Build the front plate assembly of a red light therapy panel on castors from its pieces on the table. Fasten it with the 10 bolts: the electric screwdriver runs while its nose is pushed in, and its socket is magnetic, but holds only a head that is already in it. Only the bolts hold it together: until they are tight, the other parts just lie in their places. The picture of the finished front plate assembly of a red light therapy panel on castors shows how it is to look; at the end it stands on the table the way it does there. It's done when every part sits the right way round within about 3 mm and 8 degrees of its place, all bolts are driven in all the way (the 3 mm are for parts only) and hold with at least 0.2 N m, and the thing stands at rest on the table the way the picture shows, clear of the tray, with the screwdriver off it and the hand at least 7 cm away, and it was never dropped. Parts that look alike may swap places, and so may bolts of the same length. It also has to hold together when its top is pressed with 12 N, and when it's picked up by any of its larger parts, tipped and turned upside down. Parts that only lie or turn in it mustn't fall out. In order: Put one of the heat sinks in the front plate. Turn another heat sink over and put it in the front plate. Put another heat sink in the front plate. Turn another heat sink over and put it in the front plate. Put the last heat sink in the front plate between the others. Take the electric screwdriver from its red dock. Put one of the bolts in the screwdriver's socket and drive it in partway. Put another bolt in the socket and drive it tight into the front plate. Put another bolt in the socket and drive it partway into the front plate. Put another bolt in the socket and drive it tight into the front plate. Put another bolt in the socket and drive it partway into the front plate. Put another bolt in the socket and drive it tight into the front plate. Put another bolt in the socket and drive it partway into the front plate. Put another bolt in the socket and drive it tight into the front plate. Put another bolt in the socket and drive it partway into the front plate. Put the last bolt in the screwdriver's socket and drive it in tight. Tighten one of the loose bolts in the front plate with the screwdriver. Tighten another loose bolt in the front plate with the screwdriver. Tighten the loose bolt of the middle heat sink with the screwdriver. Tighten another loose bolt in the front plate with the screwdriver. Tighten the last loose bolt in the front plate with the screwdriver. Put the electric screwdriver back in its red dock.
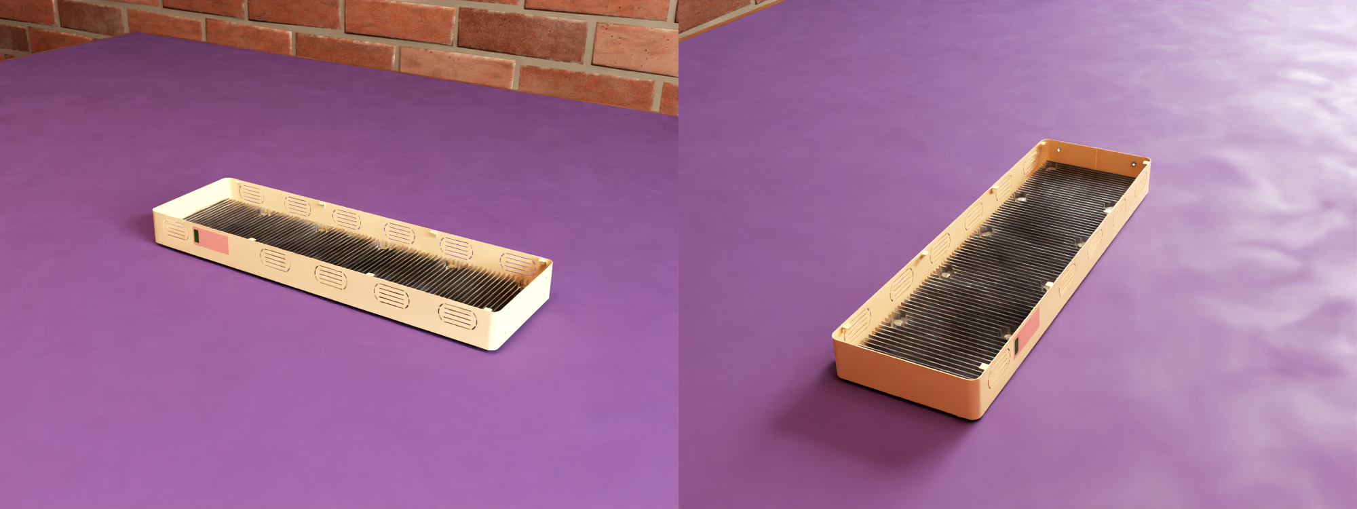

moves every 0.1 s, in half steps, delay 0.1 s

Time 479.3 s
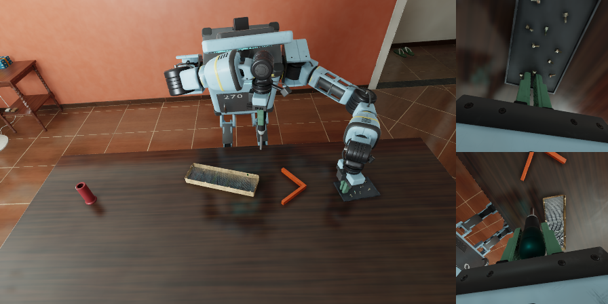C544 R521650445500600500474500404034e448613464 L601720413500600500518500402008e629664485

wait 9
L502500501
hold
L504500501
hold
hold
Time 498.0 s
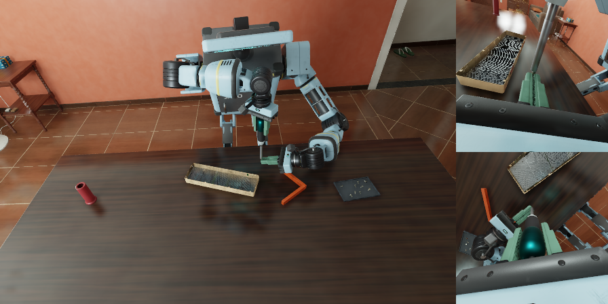C544 R520663444500600500423500564034e446608466 L521703445407526526527499596002e612701495

R500500500500488500500
R502502501500470500500
R502502501500450500500
R502500501500434500500
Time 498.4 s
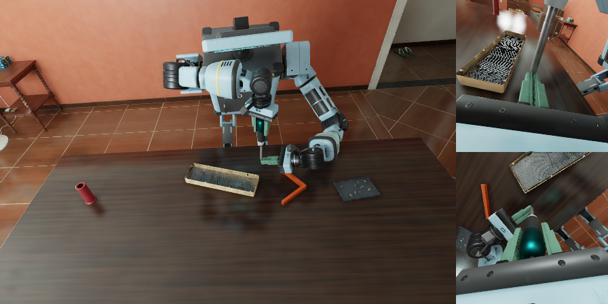C544 R520663444500600500415500552034e446609466 L521704445407527526527499596002e612701495

R500500500500428500500e498512496 L500498500499500502500
R500500500500428500500 L500498500
R500498500500428500500
R500500500500428500500
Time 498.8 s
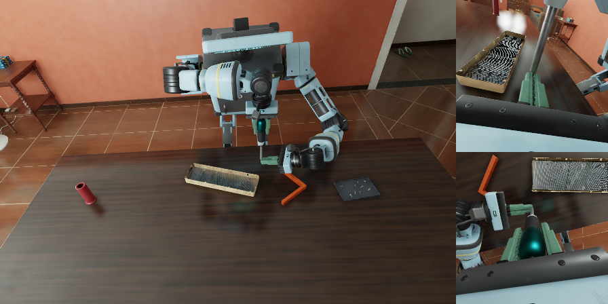C544 R520663444500600500400500500034e445612464 L521704445407526526527500596002e612702495

R500502500500428500500
R500502503502430501500
R500502503502444501500
R502502501500468500500
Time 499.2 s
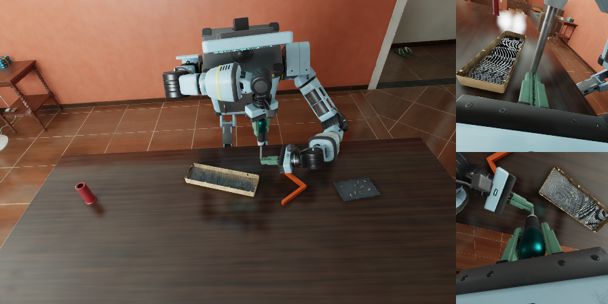C544 R520663444500600500414500449034e445616463 L521704445407527526527500596002e612701495

R500502500500510500500
R500500500500550500500
R500500500500570500500e500482507
R500500500500574500500
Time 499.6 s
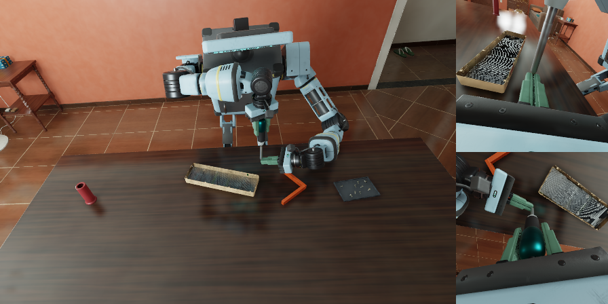C544 R520664444500600500407500464034e445616463 L521704445407527526527500596001e612701495

R500500500500572500500
R500502500500572500500
R500500500500572500500
R500500500500572500500
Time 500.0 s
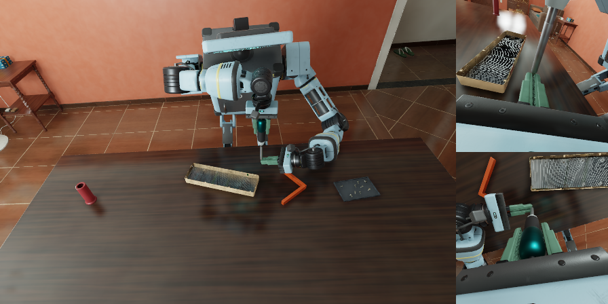C544 R520664444500600500402500519034e446612464 L521704445407526526527500596002e612701495

R500500500500564500500
R499500502500552500500
R499496502
R500496500500500500500
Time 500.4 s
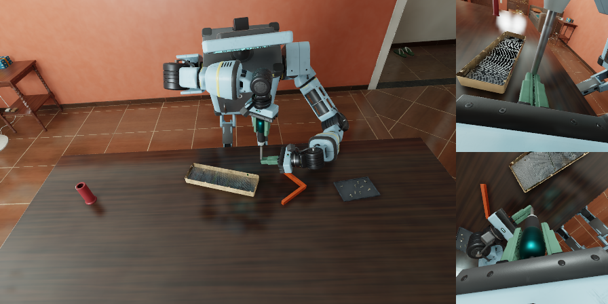C544 R520664444500600500419500559034e446609465 L521703445407526526527500596001e612701495

hold
hold
hold
hold
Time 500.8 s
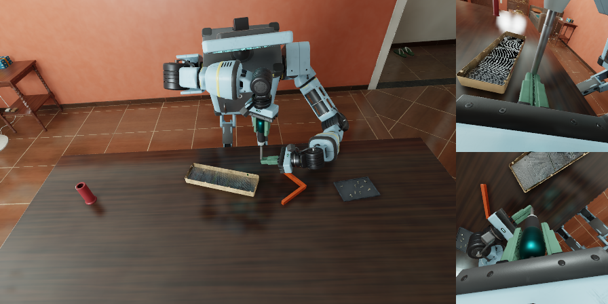C544 R520664444500600500418500557034e446609465 L521703445407526526527500596002e612701495

hold
hold
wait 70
L500502500500500500514
L500502500500500500508
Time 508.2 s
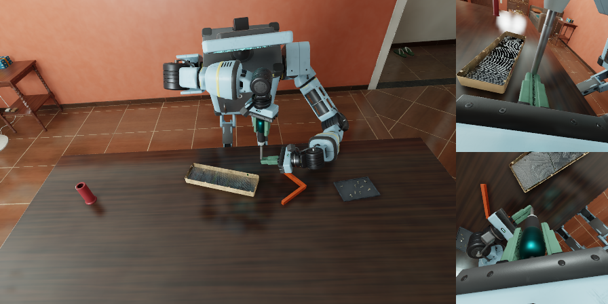C544 R520664444500600500418500557034e446609465 L521703445407526526527500596004e612701495

hold
R499498502
hold
R500498500
hold
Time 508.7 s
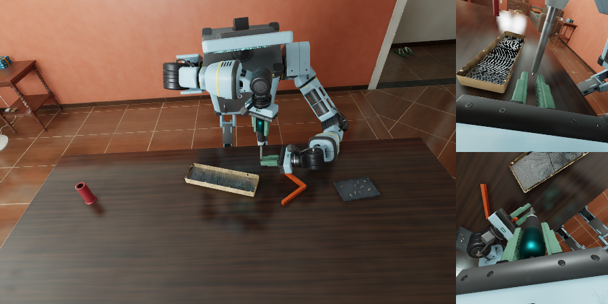C544 R520664444500600500418500557034e446609466 L521704445407526526527500596011e612701495

hold
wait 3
R500494500
R498490499
R500484500
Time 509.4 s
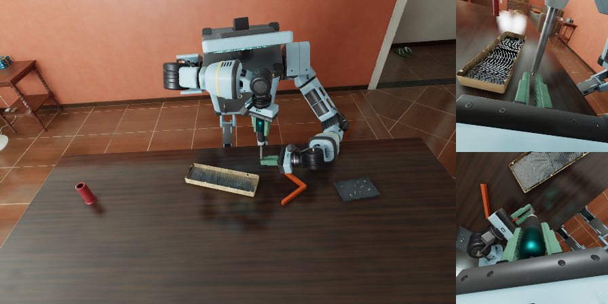C544 R520663444500600500418500557034e446609466 L521704445407526526527500596010e612701495

R500484500
R500486500e503488507
R498490499
R494490498500498500500
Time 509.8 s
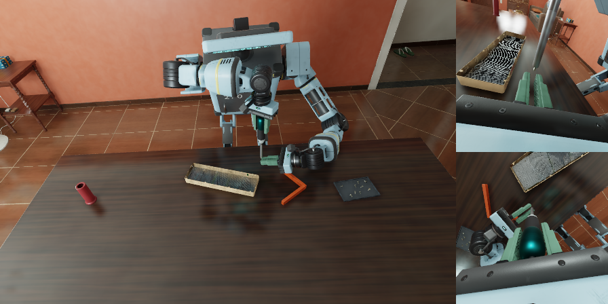C544 R520660444500600500418500557034e446608466 L521704445407526526527500596010e612702495

R482490495500496500500
R464494489500494500500
R445498481500490500500
R426506472500486500500
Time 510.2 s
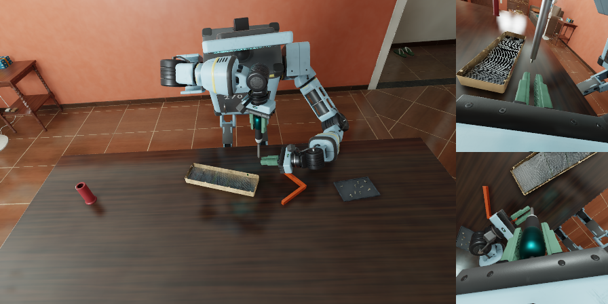C544 R516659443500600500416500555034e442607467 L521704445407526526527500596010e612702495

R414510469499484502500
R407512466499482502500
R404512466500482500500 L496500499500500497500
R401514467500482500500 L485500497499500494500
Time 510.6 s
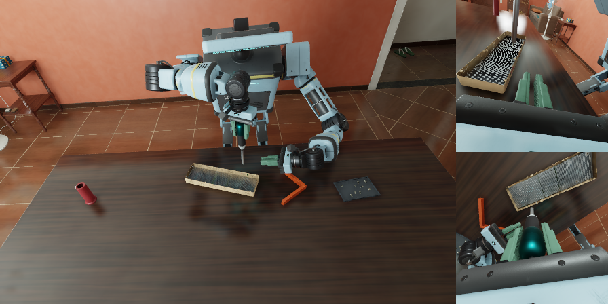C544 R498661436500600499410500544034e427610467 L521704445407526526527500596010e612702495

R404516466500482500500e430518516 L471500492497500490500
R413520470500484500500 L458502487496500485500
R430522478499486502500 L442502481495500479500
R452524485499490502500 L426502477493500475500
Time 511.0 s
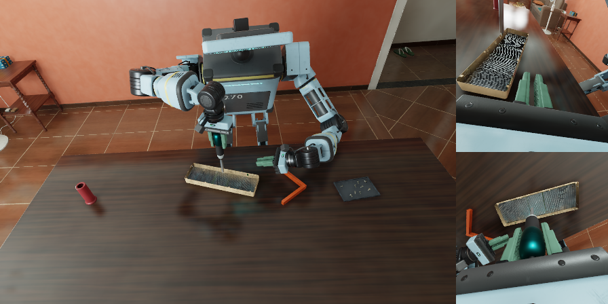C544 R477665429501600499405501532034e411615470 L515704443409533526527500596010e609700490

R473524490 L418504474491500471500
R488522496500498500500 L418504474492500470500
R497516500 L420502475492498470500
R500506500 L421502476492498473500
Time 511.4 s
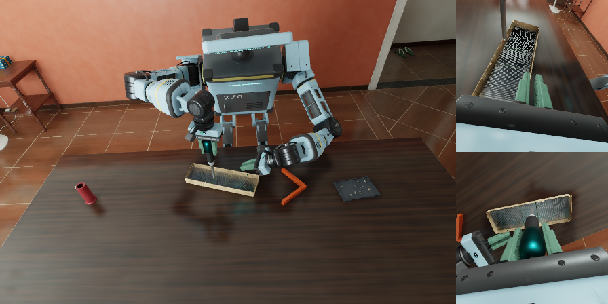C544 R470671427500600499404500527034e406619471 L497705438418553524527499596010e596694477

L428506481493500475500
L443516484494500481500
L462522488495500487500
L480526493496500492500
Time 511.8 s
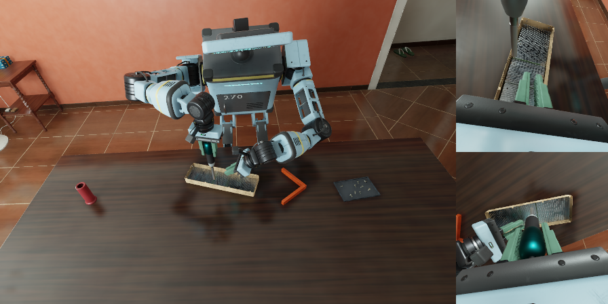C544 R470672427500600499404500527034e406619471 L482707433429568521527499596010e581686468

L491524499
L498520499
L500512500500498500500
hold
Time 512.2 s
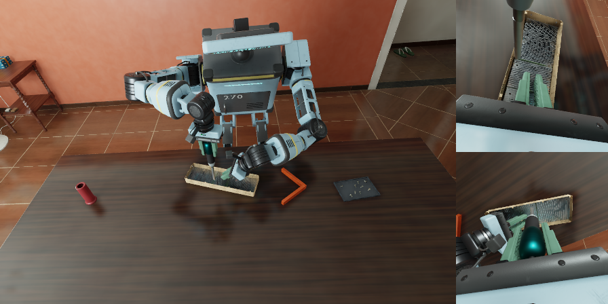C544 R470672427500600499404500527034e406619471 L479712432432571519527500596010e577686467

L502500501500500500500
hold
L500498500
hold
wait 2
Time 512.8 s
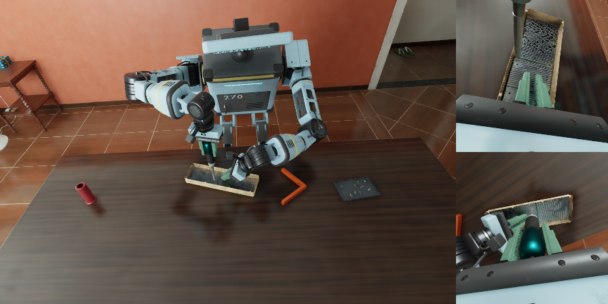C544 R470672427500600499404500527034e406619471 L479712432432571519527500596010e577687468

hold
hold
hold
hold
hold
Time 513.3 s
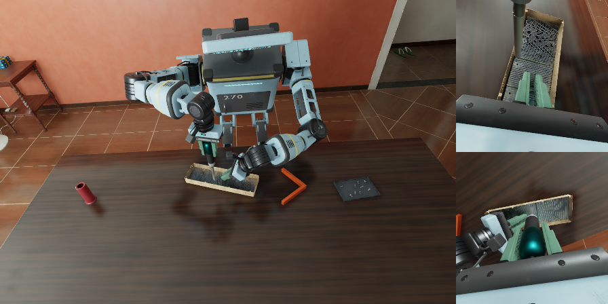C544 R470672427500600499404500527034e406619471 L479712432432571519527500596010e577687468

hold
hold
hold
hold
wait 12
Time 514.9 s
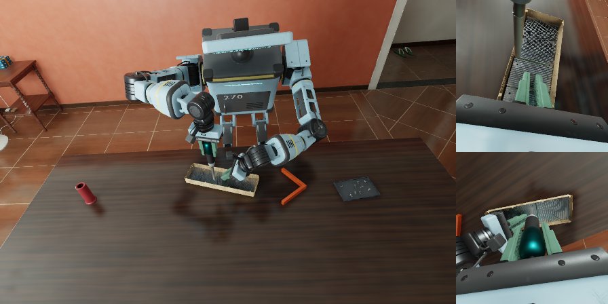C544 R470672427500600499404500527034e406619471 L479712432432571519527500596010e577687468

hold
hold
hold
hold
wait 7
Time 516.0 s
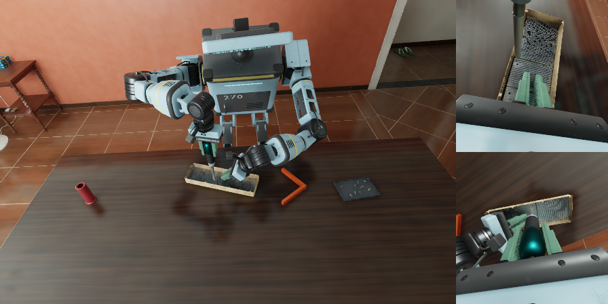C544 R470672427500600499404500527034e406619471 L479712432432571519527500596010e577687468

hold
hold
hold
hold
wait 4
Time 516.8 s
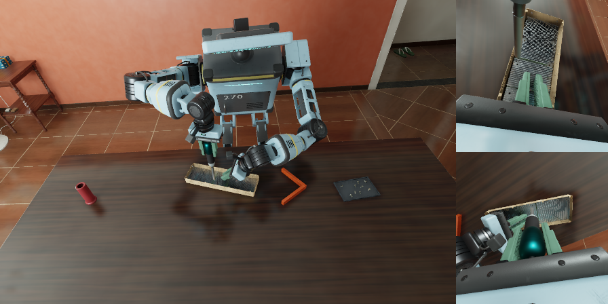C544 R470672427500600499404500527034e406619471 L479712432432571519527500596010e577687468

hold
hold
hold
hold
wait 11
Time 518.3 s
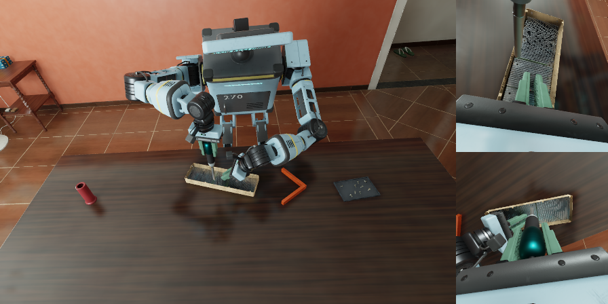C544 R470672427500600499404500527034e406619471 L479712432432571519527500596010e577687468

hold
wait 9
R499500502
R497506500
R497510500
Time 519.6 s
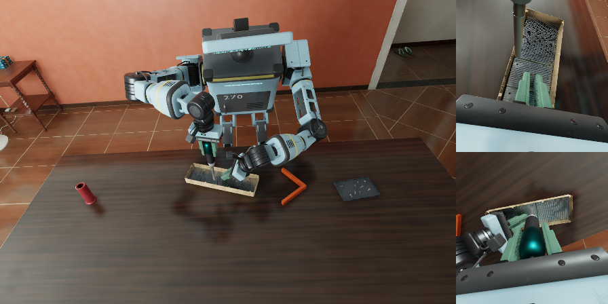C544 R470672427500600499404500527034e406620471 L479712432432571519527500596010e577687468

R498510499
R498508499
R499508502
R500508503
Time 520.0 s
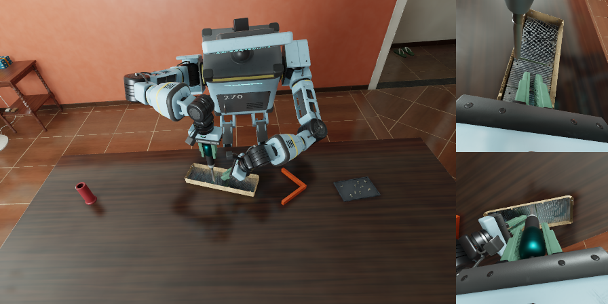C544 R469674426500600499404500527034e405621470 L479712432432571519527500596010e577687468

R502510501
R500510500
R500508500
R500508500
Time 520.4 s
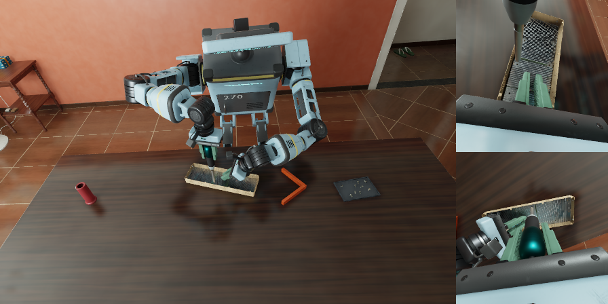C544 R469677427500600499404500527034e405622470 L479712432432571519527500596010e577687468

R500508500
R501506498
R501504498
R500504500
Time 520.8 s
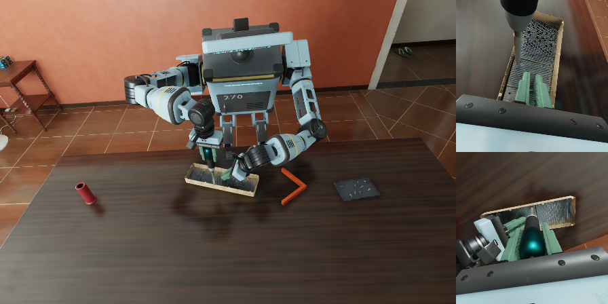C544 R469679426500600499404500527034e405623470 L479712432432571519527500596010e577687468

R499504502
hold
R500502500
hold
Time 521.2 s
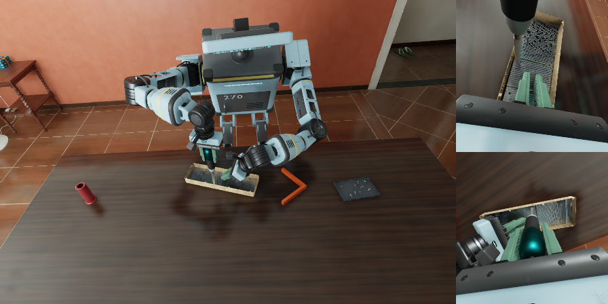C544 R469680427500600499404500527034e405623470 L479712432432571519527500596010e577687468

R501500498
R500500500
R500502500
hold
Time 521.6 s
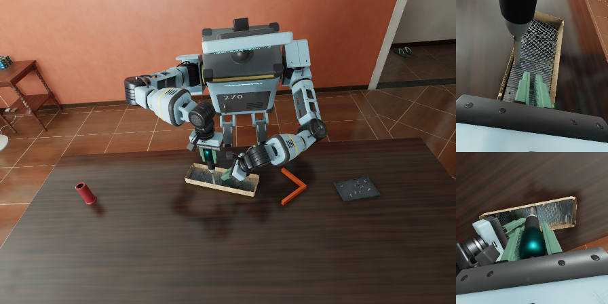C544 R469681426500600499404500527034e405624470 L479712432432571519527500596010e577687468

R501500498
hold
R500500500
hold
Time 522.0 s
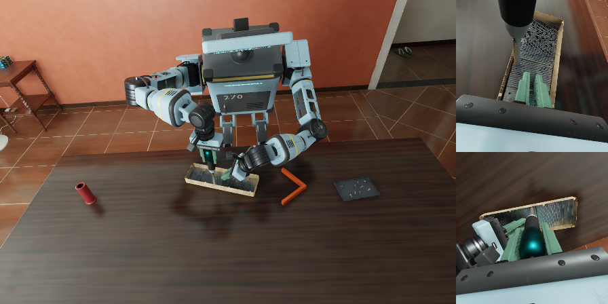C544 R469681426500600499404500527034e405624469 L479712432432571519527500596010e577687468

R500500503
hold
R500502500
hold
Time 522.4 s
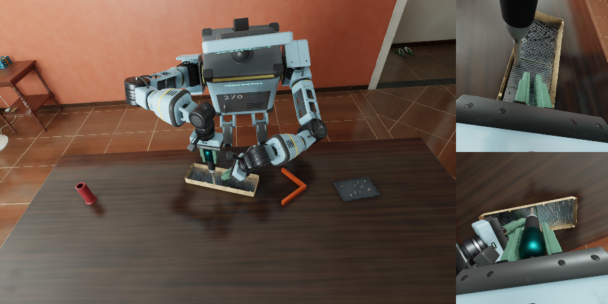C544 R469681426500600499404500527034e405624470 L479712432432571519527500596010e577687468

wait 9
R500502500
R500504500
R500508500
R500510500
R500510500
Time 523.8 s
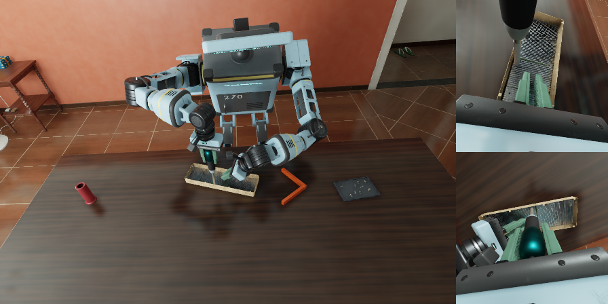C544 R469682426500600499404500527034e405624469 L479712432432571519527500596010e577687468

R500510500
hold
hold
hold
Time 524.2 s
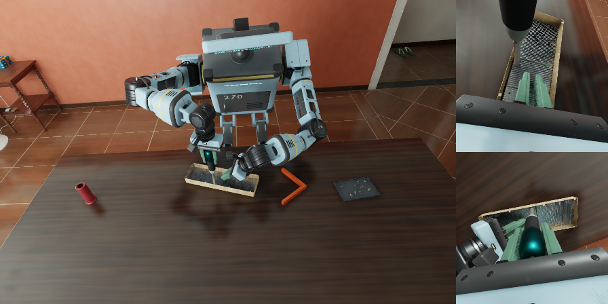C544 R469682426500600499404500527034e405624469 L479712432432571519527500596010e577687468

hold
hold
hold
hold
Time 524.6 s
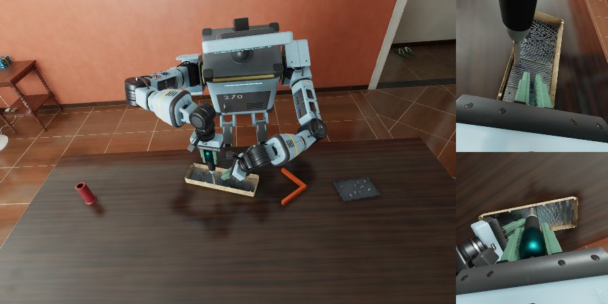C544 R469682426500600499404500527034e405624469 L479712432432571519527500596010e577687468

hold
hold
hold
hold
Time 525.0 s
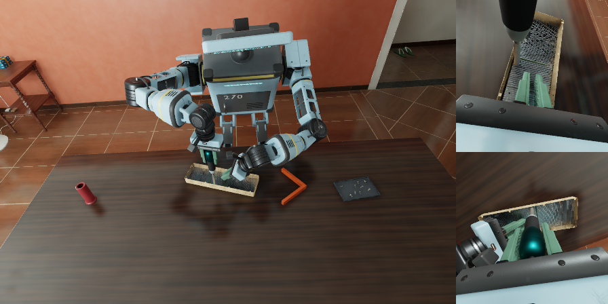C544 R469682426500600499404500527034e405624469 L479712432432571519527500596010e577687468

hold
hold
R500500500
R500496500
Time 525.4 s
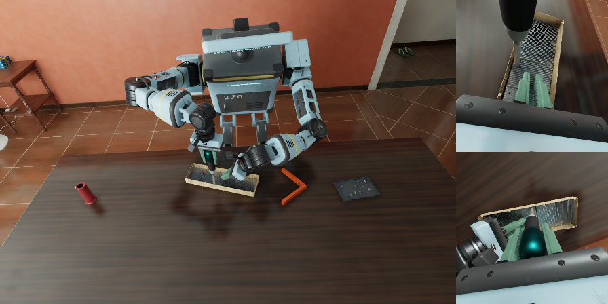C544 R469682426500600499404500527034e405624469 L479712432432571519527500596010e577687468

hold
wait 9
L500502500
L500506500
L500512500
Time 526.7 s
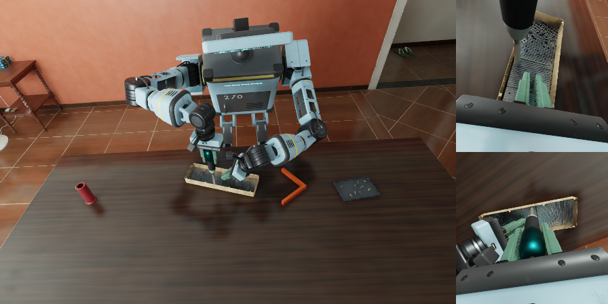C544 R469682426500600499404500527034e405624469 L479712432432571519527500596010e577687468

L500516500
L500518500
L500514500
L500510500
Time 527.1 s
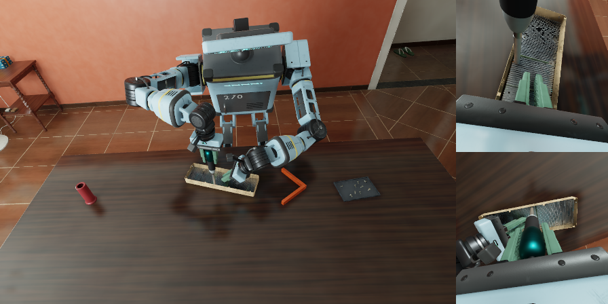C544 R469682426500600499404500527034e405624469 L479715432432571519527500596010e577688468

hold
hold
hold
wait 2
R501498498
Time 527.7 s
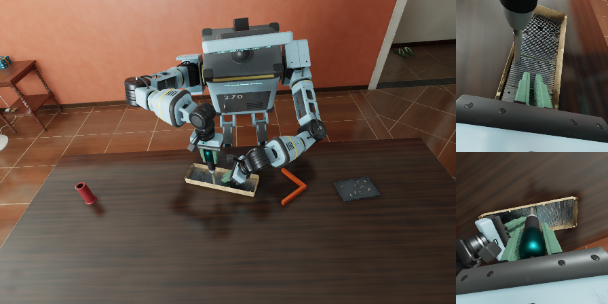C544 R469682427500600499404500527034e405624469 L479716432432570519527500596010e577688469

R501494498
R500492500
R500488500
hold
